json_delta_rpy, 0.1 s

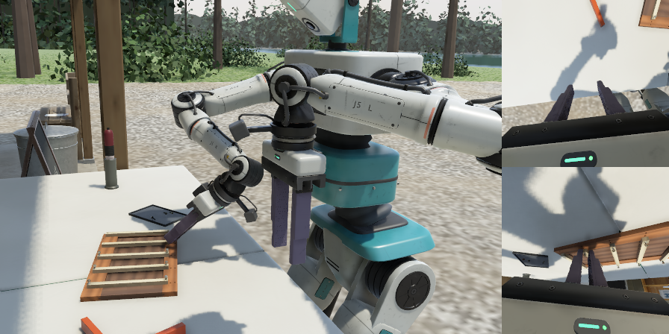R 437 -98 794, 57 -43 -70, 68 73 10, 13. L 340 330 938, 0 0 -100, 0 -100 0, 56. Base. Camera 656 948 1257, -36 -90 -26, -93 37 2

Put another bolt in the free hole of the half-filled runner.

{"right": {"position": {"x": -1.0, "y": -1.5, "z": 6.1}, "rotation": {"roll": 1.1, "pitch": 0.4, "yaw": 0.0}, "grip": 0.08}}
